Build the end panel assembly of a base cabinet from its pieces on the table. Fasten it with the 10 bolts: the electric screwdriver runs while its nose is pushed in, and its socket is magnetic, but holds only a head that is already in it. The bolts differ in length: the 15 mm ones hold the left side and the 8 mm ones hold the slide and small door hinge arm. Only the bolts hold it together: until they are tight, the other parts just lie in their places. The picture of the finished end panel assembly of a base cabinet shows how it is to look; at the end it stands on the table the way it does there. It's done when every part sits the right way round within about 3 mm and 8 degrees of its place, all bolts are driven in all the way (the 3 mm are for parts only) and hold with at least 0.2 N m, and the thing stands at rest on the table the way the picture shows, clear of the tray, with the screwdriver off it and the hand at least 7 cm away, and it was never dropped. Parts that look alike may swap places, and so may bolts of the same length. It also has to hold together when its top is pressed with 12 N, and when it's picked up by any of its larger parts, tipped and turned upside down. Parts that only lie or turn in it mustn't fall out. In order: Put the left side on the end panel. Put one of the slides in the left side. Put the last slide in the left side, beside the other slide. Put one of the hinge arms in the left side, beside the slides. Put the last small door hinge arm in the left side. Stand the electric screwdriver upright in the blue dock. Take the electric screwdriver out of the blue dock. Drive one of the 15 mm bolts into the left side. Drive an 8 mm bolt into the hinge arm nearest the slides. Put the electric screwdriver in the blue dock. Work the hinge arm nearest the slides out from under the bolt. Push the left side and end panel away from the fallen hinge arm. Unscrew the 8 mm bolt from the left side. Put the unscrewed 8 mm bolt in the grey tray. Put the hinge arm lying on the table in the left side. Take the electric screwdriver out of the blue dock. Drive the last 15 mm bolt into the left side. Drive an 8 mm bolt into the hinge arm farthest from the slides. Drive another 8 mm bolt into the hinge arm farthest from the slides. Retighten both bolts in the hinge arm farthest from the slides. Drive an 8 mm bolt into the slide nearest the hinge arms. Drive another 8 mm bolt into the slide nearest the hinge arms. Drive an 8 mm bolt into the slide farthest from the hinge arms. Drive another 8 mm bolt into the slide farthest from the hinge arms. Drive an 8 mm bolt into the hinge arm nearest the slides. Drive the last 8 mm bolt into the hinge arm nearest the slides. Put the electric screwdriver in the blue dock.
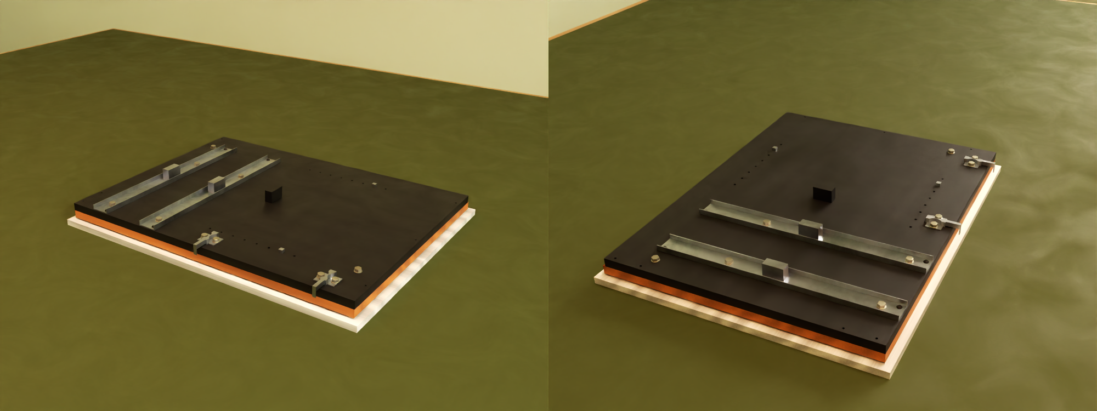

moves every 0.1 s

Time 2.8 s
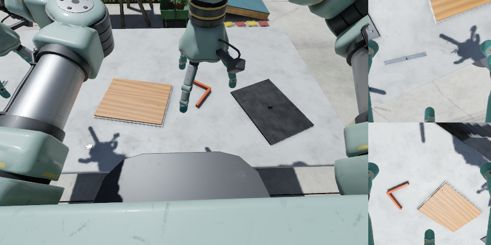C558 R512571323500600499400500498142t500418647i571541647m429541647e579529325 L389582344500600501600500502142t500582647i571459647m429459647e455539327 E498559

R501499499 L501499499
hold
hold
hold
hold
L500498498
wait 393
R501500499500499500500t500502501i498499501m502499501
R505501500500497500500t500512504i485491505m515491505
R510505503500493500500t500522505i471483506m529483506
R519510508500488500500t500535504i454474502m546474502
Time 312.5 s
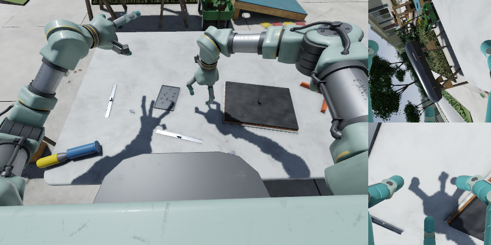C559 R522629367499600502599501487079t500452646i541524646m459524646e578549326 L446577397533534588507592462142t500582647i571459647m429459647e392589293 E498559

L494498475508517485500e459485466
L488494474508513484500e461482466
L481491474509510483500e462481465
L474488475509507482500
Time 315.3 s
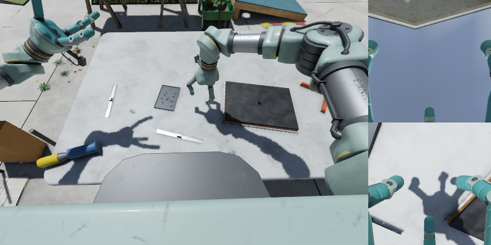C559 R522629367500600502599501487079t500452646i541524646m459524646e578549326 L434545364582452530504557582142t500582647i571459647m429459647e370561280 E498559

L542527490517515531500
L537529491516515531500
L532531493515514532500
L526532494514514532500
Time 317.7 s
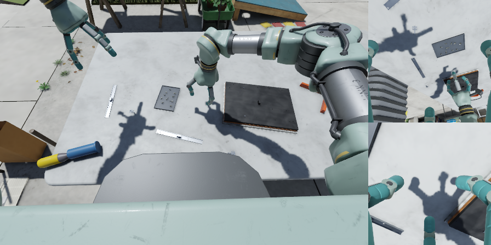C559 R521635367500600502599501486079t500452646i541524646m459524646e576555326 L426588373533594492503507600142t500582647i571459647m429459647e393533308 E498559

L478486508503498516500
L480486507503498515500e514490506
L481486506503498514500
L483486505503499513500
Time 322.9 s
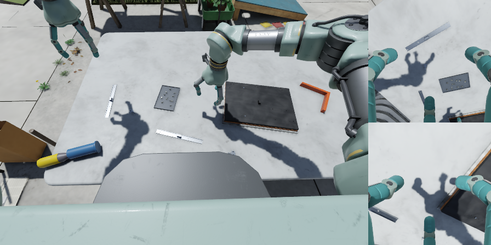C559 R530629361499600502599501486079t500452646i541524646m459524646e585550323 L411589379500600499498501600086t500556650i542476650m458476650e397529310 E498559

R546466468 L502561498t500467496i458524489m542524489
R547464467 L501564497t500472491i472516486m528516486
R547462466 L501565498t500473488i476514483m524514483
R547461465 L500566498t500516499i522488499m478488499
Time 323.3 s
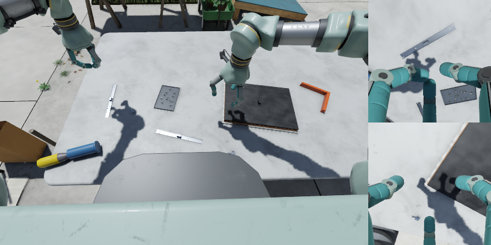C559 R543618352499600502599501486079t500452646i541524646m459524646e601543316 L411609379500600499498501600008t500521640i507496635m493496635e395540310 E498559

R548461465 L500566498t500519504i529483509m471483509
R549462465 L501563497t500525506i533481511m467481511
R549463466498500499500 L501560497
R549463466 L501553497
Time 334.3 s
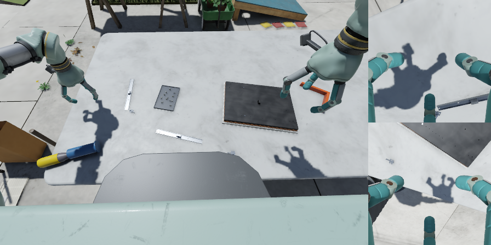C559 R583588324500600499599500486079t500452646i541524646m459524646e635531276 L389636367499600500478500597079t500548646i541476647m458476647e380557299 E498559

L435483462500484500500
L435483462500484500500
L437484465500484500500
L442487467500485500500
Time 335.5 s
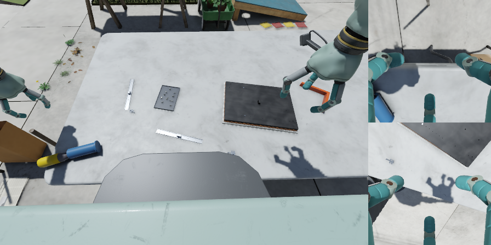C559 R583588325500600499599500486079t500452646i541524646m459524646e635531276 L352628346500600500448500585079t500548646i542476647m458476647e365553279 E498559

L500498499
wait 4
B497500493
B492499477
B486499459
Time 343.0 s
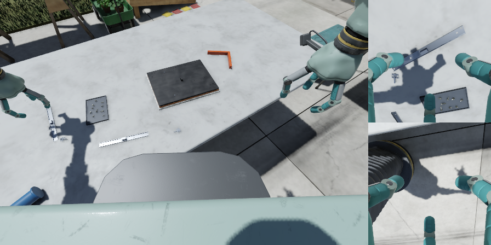C559 R583589328500600499599500488079t500452646i541524646m459524646e635532281 L352628348500600500447500585079t500548646i542476647m458476647e365554280 E498559

L500509499
L500516498
L500523498
L501527498
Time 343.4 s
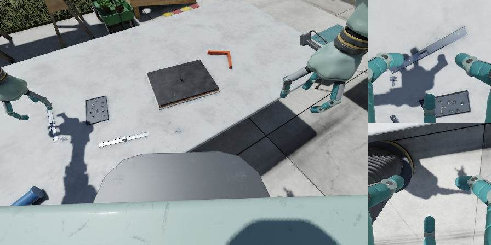C559 R583589328500600499599500488079t500452646i541524646m459524646e635532281 L352633348500600499447500585079t500548646i542476647m458476647e366556281 E498559

L501527499
L500522499
L501516499
hold
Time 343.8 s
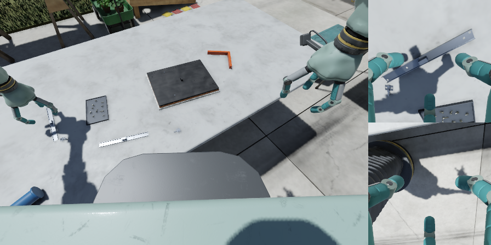C559 R583589328500600499599500488079t500452646i541524646m459524646e635532281 L352640348500600499447500585079t500548646i542476647m458476647e367559282 E498559

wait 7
L500498499
hold
hold
hold
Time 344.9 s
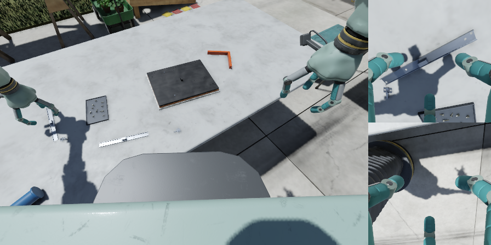C559 R583589328500600499599500488079t500452646i541524646m459524646e635532281 L352642348500600500447500585079t500548646i542476647m458476647e367560283 E498559

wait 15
Lt500499500i499500500m501500500
L501500499t500495499i496502499m504502499
L500502499t500494498i495503498m505503498
L500505498t500490493i490506490m510506490
L499509498t500488489i488507487m512507487
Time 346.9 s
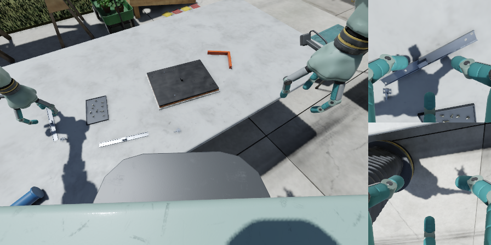C559 R583589328500600499599500488079t500452646i541524646m459524646e635532281 L351643348500600500447500585061t500539642i533481641m467481641e367560283 E498559

L499513498t500489489i490506489m510506489
L498515498500501500500t500491493i491505494m509505494
L499516498i492504498m508504498
L499516498t500497499i495503499m505503499
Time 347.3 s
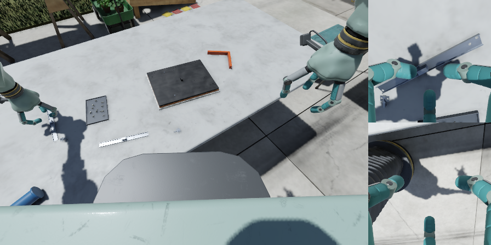C559 R583589328500600499599500488079t500452646i541524646m459524646e635532281 L351648347500600499447500585037t500528634i522487633m478487633e368563284 E498559

L500516498t500497499i496502500m504502500
L501516498t500498500i499500500m501500500
L501514499t500496497i491505495m509505495
L501511499t500491494i484510489m516509489
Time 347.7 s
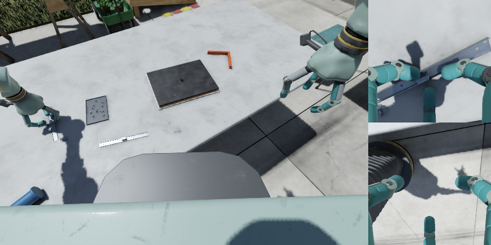C559 R583589328500600499599500488079t500452646i541524646m459524646e635532281 L351652347500600499447501585031t500526633i519489632m481489632e369566285 E498559

L501507499t500489493i482511487m518511487
Lt500500502i506497504m494497504
hold
hold
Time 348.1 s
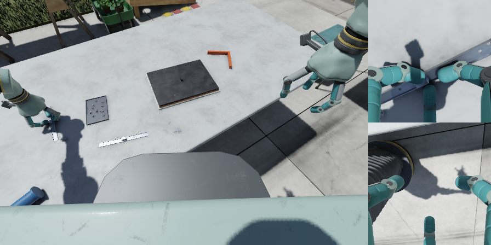C559 R583589328500600499599500488079t500452646i541524646m459524646e635532281 L351654347500600500447500585023t500522632i516491631m484491631e370567285 E498559

hold
hold
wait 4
L500500499
L500501499
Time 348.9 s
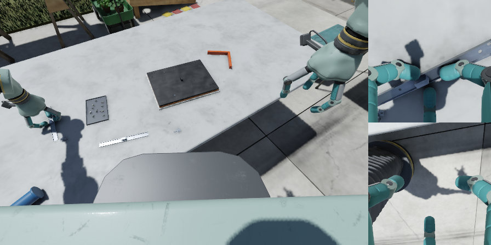C559 R583589328500600499599500488079t500452646i541524646m459524646e635532281 L351654347500600500447500585029t500523632i520489633m480489633e370567285 E498559

L500502499
L501502499
L501502499
L501502498
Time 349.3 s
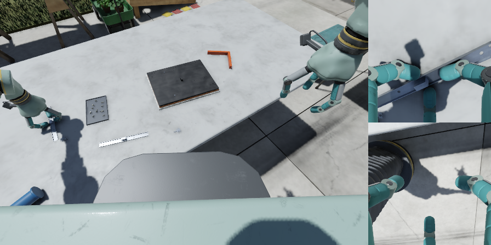C559 R583589328500600499599500488079t500452646i541524646m459524646e635532281 L351655347500600500447500585029t500523632i520489633m480489633e371568286 E498559

L501502498
hold
L501498499
Lt500500501
Li500499500
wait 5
Lt500499500i499501500m502501500
L500499498t500495500i496503500m504502500
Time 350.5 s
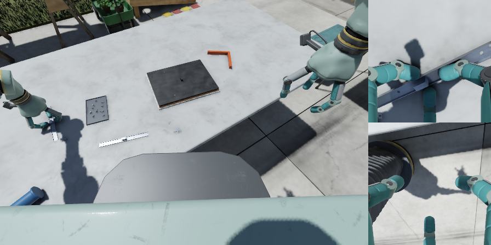C559 R583589328500600499599500488079t500452646i541524646m459524646e635532281 L351656347500600500447500585029t500523633i520488633m480489633e371568286 E498559

hold
Lt500496500i496503500m504502500
Lt500497500i496502500m504502500
Lt500497500i496502500m504502500
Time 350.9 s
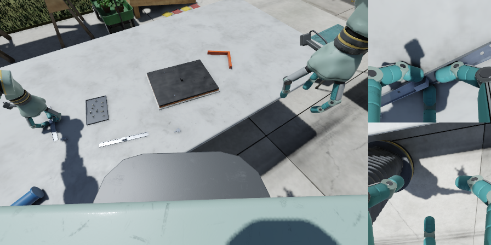C559 R583589328500600499599500488079t500452646i541524646m459524646e635532281 L351656347500600500447500585019t500517632i515492633m484491633e370568286 E498559

Lt500497500i499500500m500500499
Lt500496500
Lt500496500i500499499m500499499
Lt500496500
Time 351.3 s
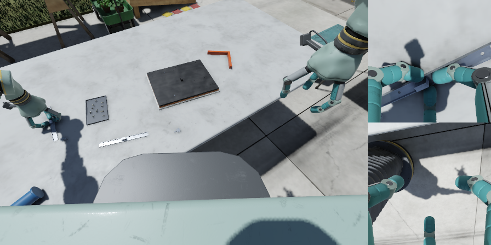C559 R583589328500600499599500488079t500452646i541524646m459524646e635532281 L351656347500600500447500585016t500512632i515491633m483491633e370568286 E498559

Lt500496500
Lt500496500
Lt500496500
Lt500496500
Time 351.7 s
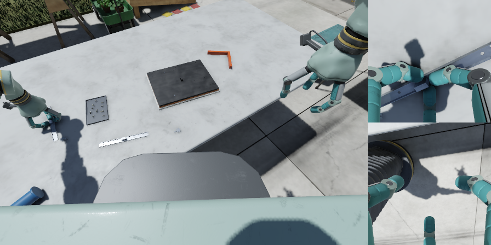C559 R583589328500600499599500488079t500452646i541524646m459524646e635532281 L351656347500600500447500585013t500508632i515491633m484491633e370568286 E498559

Lt500496500
Lt500500499i497502498m503502498
L501498499t500500498i496503497m505503497
hold
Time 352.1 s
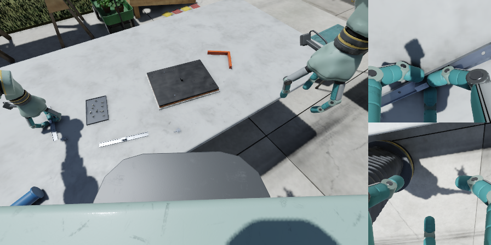C559 R583589328500600499599500488079t500452646i541524646m459524646e635532281 L351656347500600499447500585011t500506631i515493632m484492632e370568286 E498559

L501498499t500499500i494502498m506502498
Lt500499500i494501498
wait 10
L501498499
L501496499
L501492499
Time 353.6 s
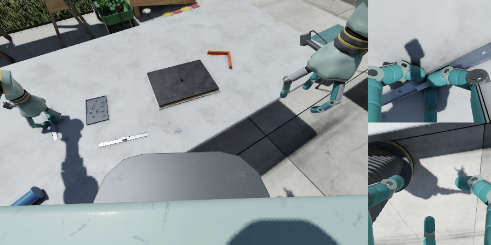C559 R583589328500600499599500488079t500452646i541524646m459524646e635532281 L351656347500600499447500585010t500505631i515493633m484493633e370568286 E498559

L500486499
L500478499
L500471499
L500465498
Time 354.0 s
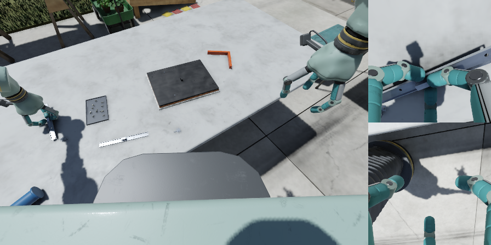C559 R583589328500600499599500488079t500452646i541524646m459524646e635532281 L351652347500600500447500585010t500505631i515493633m484493633e369565284 E498559

L500464498
L500469498
L501477499
L500486499
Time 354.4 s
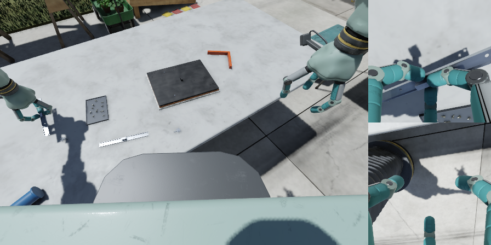C559 R583589328500600499599500488079t500452646i541524646m459524646e635532281 L350642347500600500447500585010t500505631i515493633m484493633e367560282 E498559

hold
L501496499
hold
hold
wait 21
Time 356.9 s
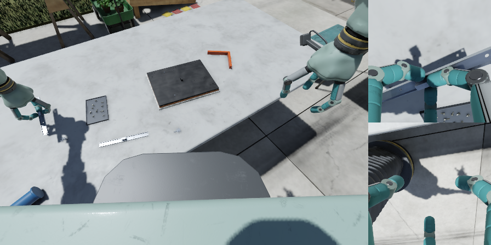C559 R583589328500600499599500488079t500452646i541524646m459524646e635532281 L350640347500600500447500585010t500505631i515493633m484493633e367560282 E498559

B502495503
B508485509
B515472517
B522460525
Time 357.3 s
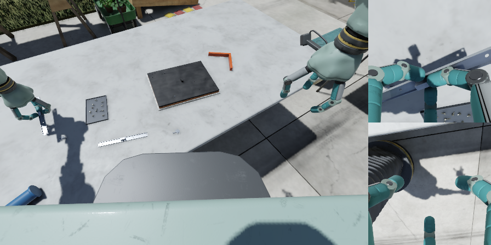C558 R584585329500600500599500489079t500452646i541524646m459524646e638529283 L351638346501600500447500585010t500505631i515493633m484493633e369557282 E498559

B526451530
B529446533
B530445534
B529448533
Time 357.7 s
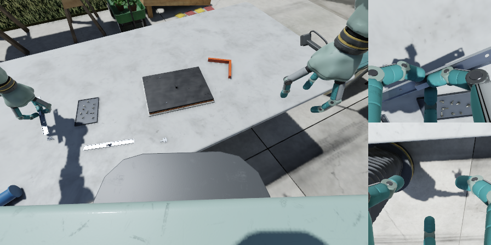C559 R584587326499600499599501487079t500452646i541524646m459524646e638530281 L352638345500600499448500585010t500505631i515493633m484493633e369558280 E498559

B524456528
B518466521
B511479513
B506490507
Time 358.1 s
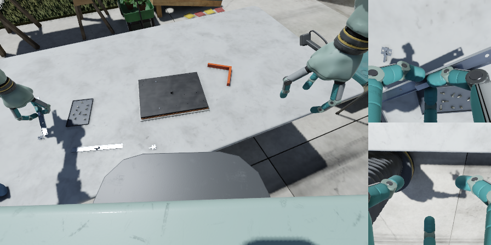C559 R582586324499600499599501488079t500452646i541524646m459524646e633529276 L349637343499600499447500585010t500505631i515493633m484493633e365557277 E498559

B505490506
B509478512
B514464521
B520453528
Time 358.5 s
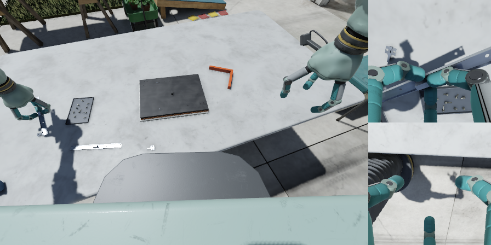C558 R584585326501600500599499488079t500452646i541524646m459524646e640529280 L352639343501600500447501585010t500505631i515493633m484493633e371557279 E498559

B524445531
B525442533
B524444533
B521451530
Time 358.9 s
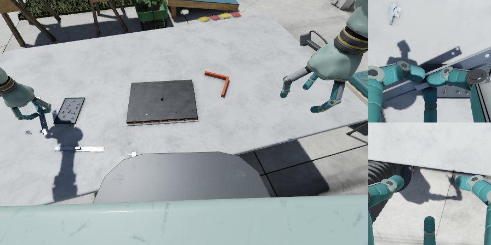C559 R585587326499600499599501488079t500452646i541524646m459524646e636529279 L352637343499600499447500585010t500505631i515493633m484493633e368557277 E498559

B517460524
B512472516
B506486508
B503491505
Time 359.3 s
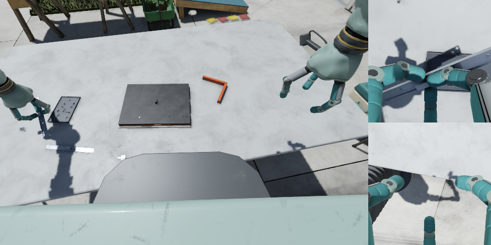C559 R583587324499600499599501487079t500452646i541524646m459524646e635530276 L351638343500600499448500585010t500505631i515493633m484493633e366558278 E498559

B505483510
B509469518
B514456525
B517446530
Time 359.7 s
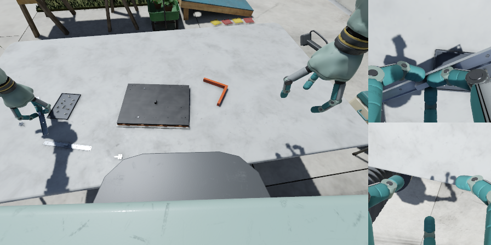C558 R587586328500600500599500489079t500452646i541524646m459524646e642531281 L355640343501600500446501584010t500505631i515493633m484493633e373558279 E498559

B519440533
B519440534
B518445531
B515453527
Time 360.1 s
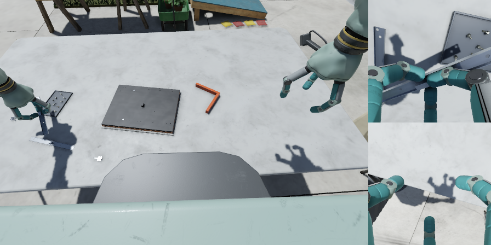C559 R581591323499600499599501488079t500452646i541524646m459524646e633533276 L349641342499600499447500585010t500505631i515493633m484493633e364561276 E498559

B511465520
B506479513
hold
hold
